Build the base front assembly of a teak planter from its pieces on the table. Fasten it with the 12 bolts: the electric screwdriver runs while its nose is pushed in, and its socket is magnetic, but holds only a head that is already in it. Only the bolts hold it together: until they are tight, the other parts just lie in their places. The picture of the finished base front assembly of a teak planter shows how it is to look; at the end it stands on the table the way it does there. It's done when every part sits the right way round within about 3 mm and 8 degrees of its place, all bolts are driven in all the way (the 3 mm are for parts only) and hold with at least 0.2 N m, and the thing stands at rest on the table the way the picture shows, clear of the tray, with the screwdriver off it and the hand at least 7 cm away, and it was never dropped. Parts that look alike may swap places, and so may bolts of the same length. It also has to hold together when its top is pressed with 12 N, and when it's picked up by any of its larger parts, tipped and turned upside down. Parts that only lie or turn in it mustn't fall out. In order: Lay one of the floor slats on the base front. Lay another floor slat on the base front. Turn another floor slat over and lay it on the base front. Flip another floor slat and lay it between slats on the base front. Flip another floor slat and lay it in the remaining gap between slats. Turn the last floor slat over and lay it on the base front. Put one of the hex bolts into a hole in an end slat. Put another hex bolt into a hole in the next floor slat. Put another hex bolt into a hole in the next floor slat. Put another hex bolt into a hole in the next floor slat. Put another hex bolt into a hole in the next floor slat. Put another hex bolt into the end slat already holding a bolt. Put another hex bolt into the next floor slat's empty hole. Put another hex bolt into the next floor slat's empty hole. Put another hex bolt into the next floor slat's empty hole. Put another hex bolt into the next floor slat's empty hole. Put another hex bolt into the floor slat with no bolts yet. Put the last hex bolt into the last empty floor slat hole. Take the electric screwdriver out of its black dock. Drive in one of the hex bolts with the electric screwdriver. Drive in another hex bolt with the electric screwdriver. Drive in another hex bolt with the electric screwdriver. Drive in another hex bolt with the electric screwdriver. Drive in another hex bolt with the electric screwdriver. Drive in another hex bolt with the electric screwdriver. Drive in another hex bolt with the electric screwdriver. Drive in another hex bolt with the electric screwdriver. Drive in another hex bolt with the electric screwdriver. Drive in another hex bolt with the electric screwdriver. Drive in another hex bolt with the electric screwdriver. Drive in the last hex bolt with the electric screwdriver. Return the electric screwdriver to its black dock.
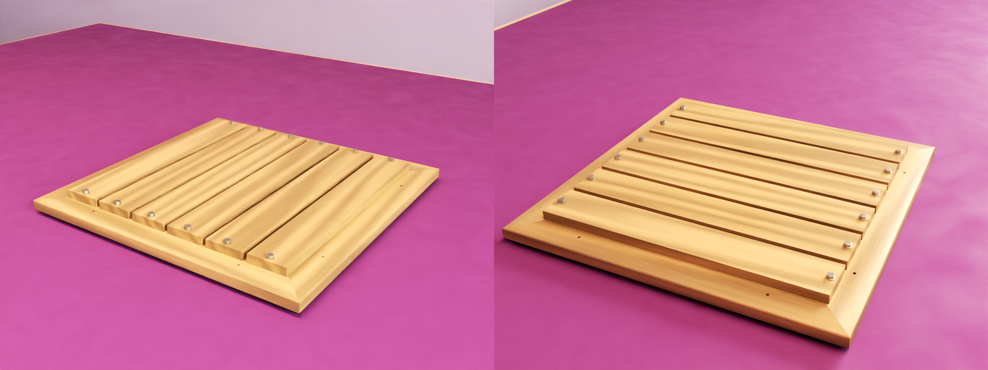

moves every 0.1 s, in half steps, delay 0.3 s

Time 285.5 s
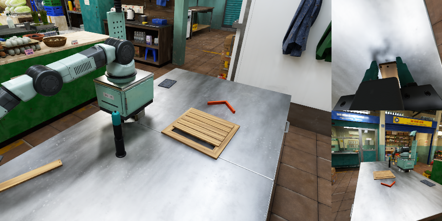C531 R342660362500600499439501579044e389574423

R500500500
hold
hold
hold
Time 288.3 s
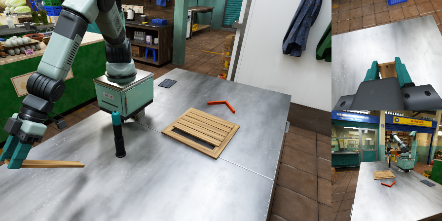C531 R398603348463571440415501553039e447502429

R593468476470482515500
R593474476471482514500
R599478475469482512500
R599478475470484511500
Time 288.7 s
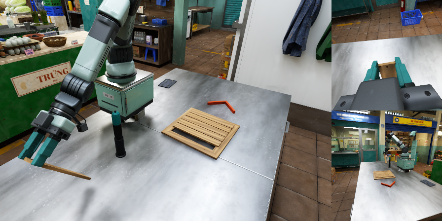C531 R418594342465551422409500541039e469504432

R605482474469482510500
R605486474469480510500
R606494475468480507500
R604498478469482505500
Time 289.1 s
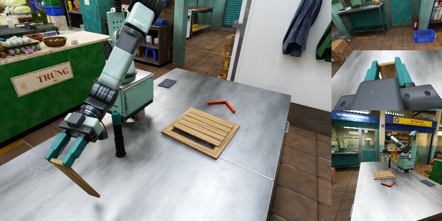C531 R440589336473529408404500529039e485510434

R600502483469482505500e558572502
R592506492467484506500
R580516508466486503500
R563530532469488502500
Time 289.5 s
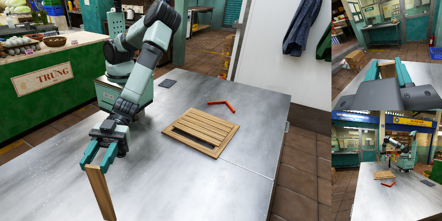C531 R463588331486505401401500514039e498522435

R536540563474494501500
R511544584483498500500
R504546594492500501500
R503546593500500500500
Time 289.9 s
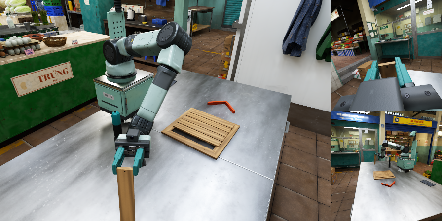C531 R479593336496481402400500504039e509539436

R504552591516500499500
R504558588528500498500
R502548570537500497505
R503540554541500497500
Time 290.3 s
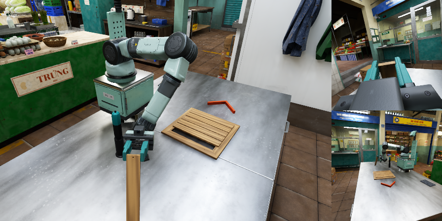C531 R480601356496475403400500504038e516548441

R502534546540500499500
R499532539538500498500
R500532534540502499500
R502532531540502499500
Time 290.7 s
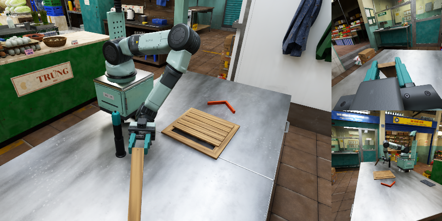C531 R481611371496501400400500504038e519541447

R504534530538500498500
R501534526538500498500
R501534526540500499500
R501534523538500498500
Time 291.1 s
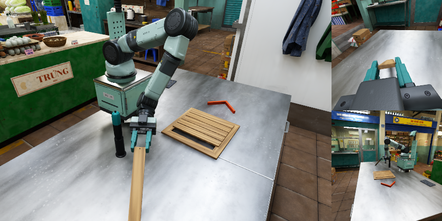C531 R481618378496529404400500504039e516528450

R501534520540500496500
R499534519538500498500
R499534519538500498500
R500536517538500498500
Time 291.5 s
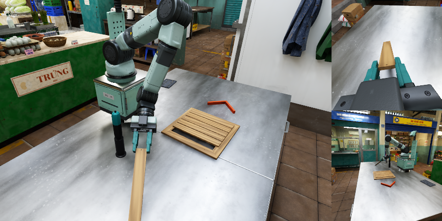C531 R481625384496555416400500504038e509518450

R500538517538500498500
R500538517538500498500
R501540516541500497500
R501542513538500498500
